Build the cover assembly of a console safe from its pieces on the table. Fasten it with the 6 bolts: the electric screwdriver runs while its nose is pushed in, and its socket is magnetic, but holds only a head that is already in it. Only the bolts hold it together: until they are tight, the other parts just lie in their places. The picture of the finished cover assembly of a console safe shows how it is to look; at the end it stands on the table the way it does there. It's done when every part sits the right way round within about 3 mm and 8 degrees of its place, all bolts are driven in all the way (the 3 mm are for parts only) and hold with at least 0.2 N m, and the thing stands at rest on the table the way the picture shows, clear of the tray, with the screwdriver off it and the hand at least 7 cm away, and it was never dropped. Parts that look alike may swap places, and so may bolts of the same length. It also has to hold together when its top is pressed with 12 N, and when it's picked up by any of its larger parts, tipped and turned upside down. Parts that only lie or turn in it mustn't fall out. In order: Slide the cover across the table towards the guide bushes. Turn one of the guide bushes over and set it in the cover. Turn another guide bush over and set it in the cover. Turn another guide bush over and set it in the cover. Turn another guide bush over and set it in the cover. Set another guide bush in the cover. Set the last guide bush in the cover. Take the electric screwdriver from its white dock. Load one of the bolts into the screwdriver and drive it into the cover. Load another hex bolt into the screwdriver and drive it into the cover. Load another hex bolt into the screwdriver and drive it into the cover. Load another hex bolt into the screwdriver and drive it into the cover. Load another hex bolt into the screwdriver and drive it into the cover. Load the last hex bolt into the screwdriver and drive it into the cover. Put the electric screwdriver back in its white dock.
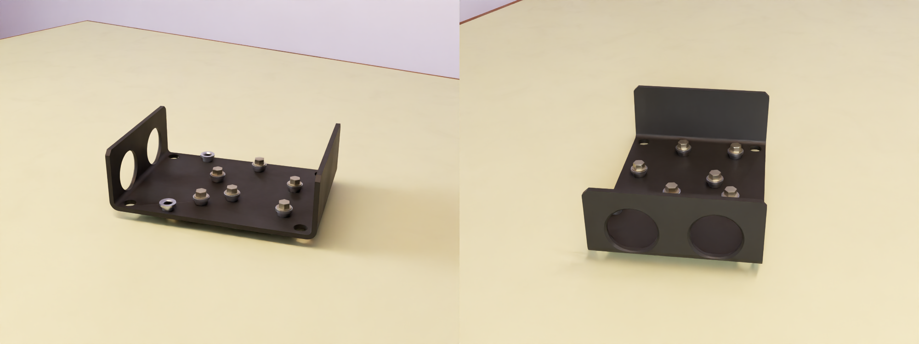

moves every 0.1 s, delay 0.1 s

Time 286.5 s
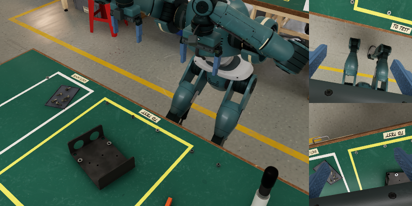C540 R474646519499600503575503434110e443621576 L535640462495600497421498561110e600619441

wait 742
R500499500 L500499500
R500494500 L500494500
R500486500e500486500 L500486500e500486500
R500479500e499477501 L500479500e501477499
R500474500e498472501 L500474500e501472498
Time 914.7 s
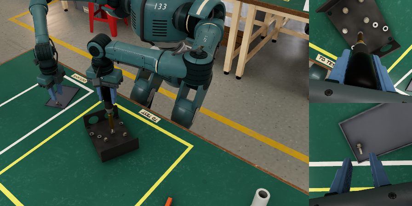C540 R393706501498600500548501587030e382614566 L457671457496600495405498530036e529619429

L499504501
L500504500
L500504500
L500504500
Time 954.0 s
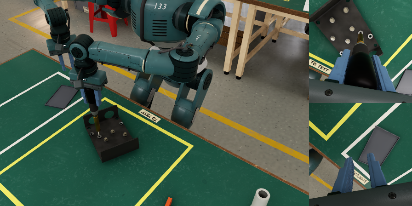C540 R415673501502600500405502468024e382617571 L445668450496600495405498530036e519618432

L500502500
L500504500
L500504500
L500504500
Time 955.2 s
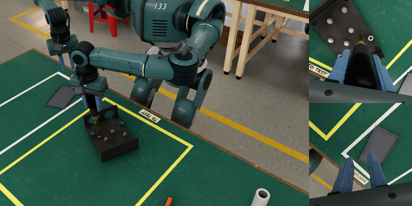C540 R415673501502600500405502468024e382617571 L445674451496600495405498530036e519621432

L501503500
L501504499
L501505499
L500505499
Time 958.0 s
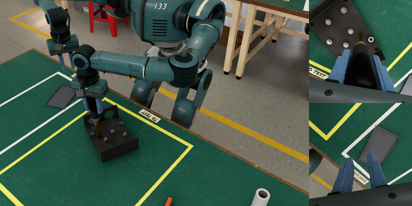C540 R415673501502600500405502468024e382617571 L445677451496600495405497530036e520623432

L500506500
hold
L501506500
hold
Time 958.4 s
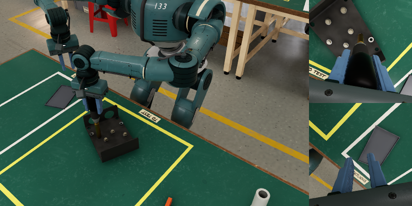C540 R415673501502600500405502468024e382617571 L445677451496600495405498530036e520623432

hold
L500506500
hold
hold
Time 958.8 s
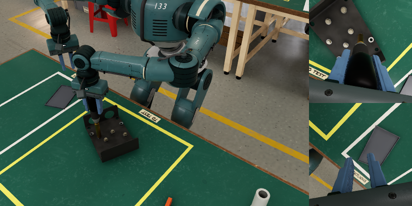C540 R415673501502600500405502468024e382617571 L445677451496600495405498530036e519623432

hold
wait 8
Le501514500
hold
hold
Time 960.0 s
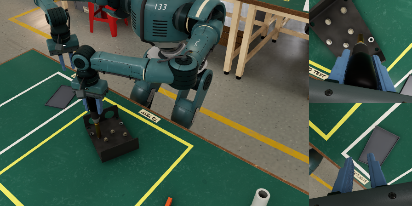C540 R415673501502600500405502468024e382618571 L445677451496600495405498530036e519626432

hold
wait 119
L501505500
L501501500
L501496499
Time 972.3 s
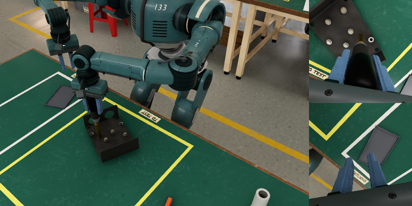C540 R415673501502600500405502468024e382617571 L445677451496600495405497530036e520626432

L501489499
L501479500
L501469500
L501466500
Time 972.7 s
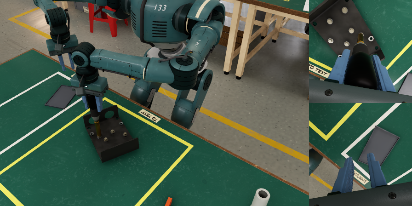C540 R415673501502600500405502468024e382617571 L445670450496600495405498530036e519622432

L504468497
L511472493500499500500
L519479488500498500500
R500500500 L528486485500498500500
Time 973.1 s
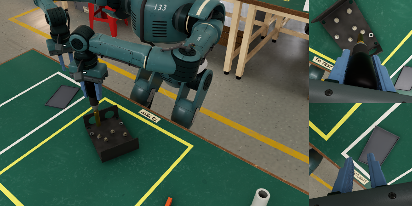C540 R415673501502600500405502468024e382617571 L448658448496600495404498529036e524616431

L536492481500497500500
L540496479500497500500
L541498478500497500500
L540498477500497499500
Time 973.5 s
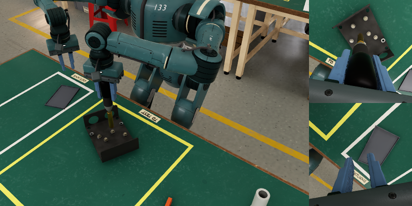C540 R415673501502600500405502468024e382617571 L464655440496600495403497525036e541617427

L540498475501497499500
L541499474500497500500
L542499474500497500500
L542499476500497499500e540500505
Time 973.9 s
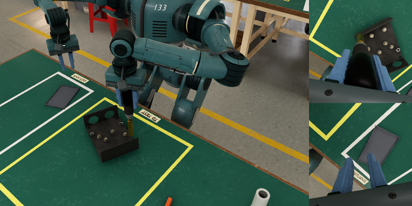C540 R415673501502600500405502468024e382617571 L482655429496600495402497521036e559619427

L542499478500496499500
L542498479500496500500
L542497479500497500500
L542497479500497500500
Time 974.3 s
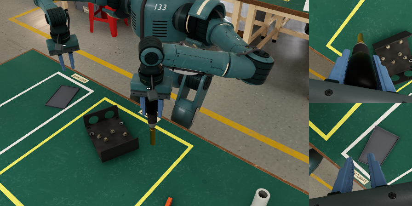C540 R415673501502600500405502468024e382617571 L500654419497600495401497516036e575619431

L541498478500497500500
L539498476500497499500
L538497476500497499500
L539496477500497500500
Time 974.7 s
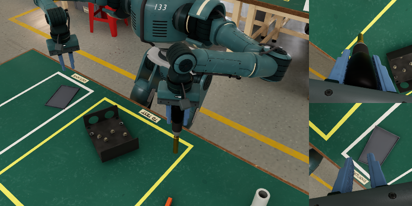C540 R415673501502600500405502468024e382617571 L518654409497600495401498511036e587620436

L540497477499496500500
L540498475499496500500
L539498474500497500500
L540497474500497499500
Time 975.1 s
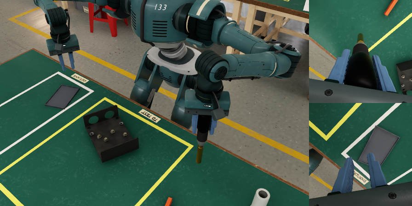C540 R415673501502600500405502468024e382617571 L535653398497600495400497506036e594621441

L540498476500497499500
L540498478499497500500
L541499479499497500500
L541499478500497500500
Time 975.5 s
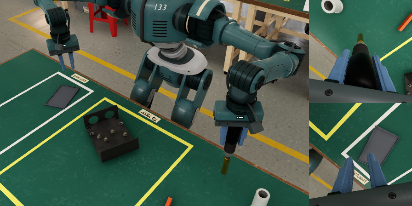C540 R415673501502600500405502468024e382617571 L553652387497600495400497502036e598621443

L540498478500497500500
L536497480499497499500
L529497484499497499500
L519499489
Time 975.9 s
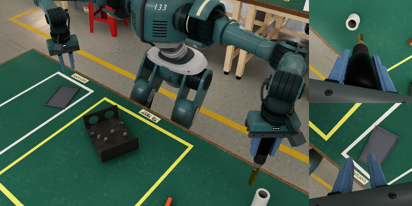C540 R415673501502600500405502468024e382617571 L570652378498600494400498497036e597621443

L510500494
L504499497
hold
hold
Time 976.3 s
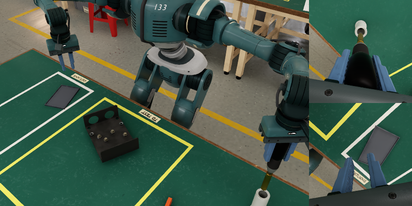C540 R415673501502600500405502468024e382617571 L574652376498600494400498496036e597621443

hold
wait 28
L500500500
L500502499
L501506498
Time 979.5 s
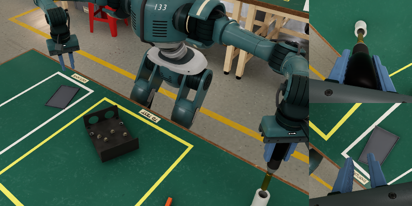C540 R415673501502600500405502468024e382617571 L574652376498600494400498496036e597621443

L500510496
L500515496e500499500
L500519497
L501522499
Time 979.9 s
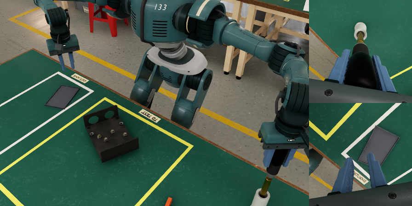C540 R415673501502600500405502468024e382617571 L574658374498600494400498496036e597621443

L500525501
L500525502
L500524501
L500521500
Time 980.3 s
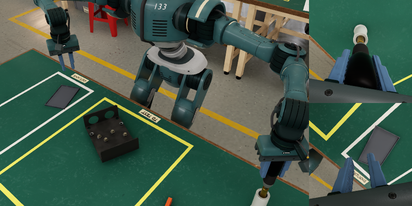C540 R415673501502600500405502468024e382617571 L574669374498600494400498496036e599623444

L499518499
L499514500
L500511500
L501508500
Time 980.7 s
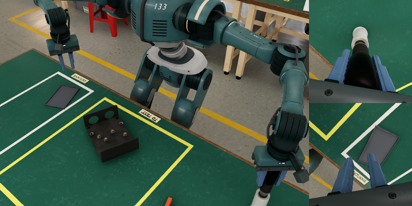C540 R415673501502600500405502468024e382617571 L574677374498600494400498496036e599625444

L501506501
L500504501
L500502500
hold
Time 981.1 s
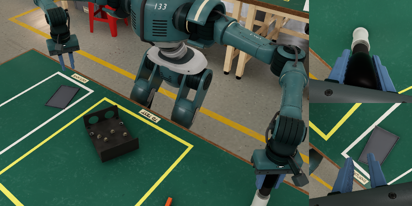C540 R415673501502600500405502468024e382617571 L574680374498600494400498496036e599625445

hold
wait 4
L500501499500500500524
hold
hold
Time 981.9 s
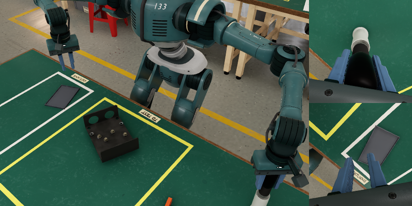C540 R415673501502600500405502468024e382617571 L574680374498600495400498496046e599625444

hold
hold
hold
L501498501
L501494500
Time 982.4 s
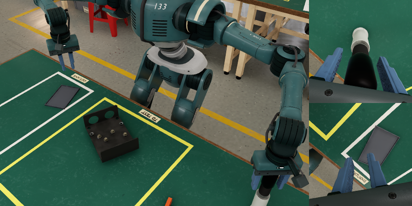C540 R415673501502600500405502468024e382617571 L574680374498600495400498496060e599625444

L501489500
L501484500
L501479500
L500473500
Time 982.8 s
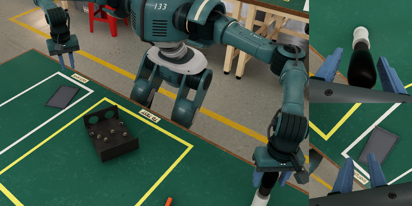C540 R415673501502600500405502468024e382617571 L575675374498600495400498496060e599624444

L499469500
L499469500
L500472501
L501476501
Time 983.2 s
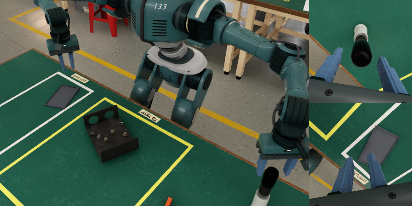C540 R415673501502600500405502468024e382617571 L574662374498600494400498496060e598622443

L501481500
L500487500
L500494500
L500498500
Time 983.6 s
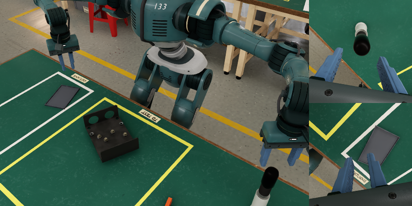C540 R415673501502600500405502468024e382617571 L575654375498600494400498496060e596621442

hold
hold
hold
hold
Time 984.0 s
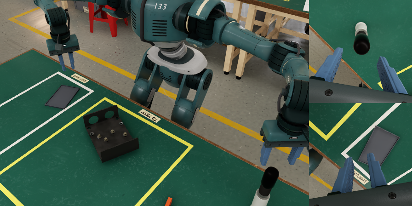C540 R415673501502600500405502468024e382617571 L575654375498600495400498496060e596621442

hold
hold
hold
hold
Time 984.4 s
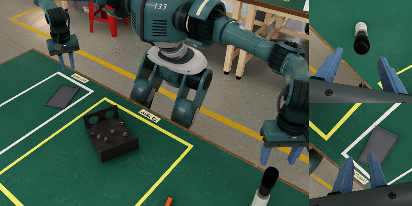C540 R415673501502600500405502468024e382617571 L575654375498600495400498496060e596621442

done
